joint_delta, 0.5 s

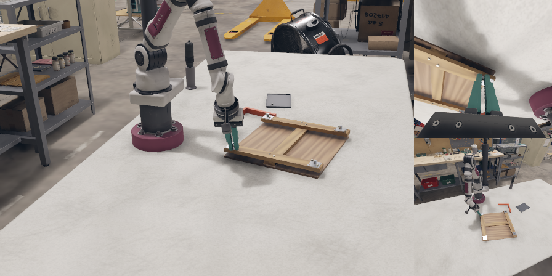R joints 30 34 126 23 41 -169, 278 -68 804, 1 37 -93, -99 -12 -7, 6. Camera 624 -1317 1419, -30 86 -41, 95 31 -4

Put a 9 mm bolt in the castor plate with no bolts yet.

R500500500500500500515
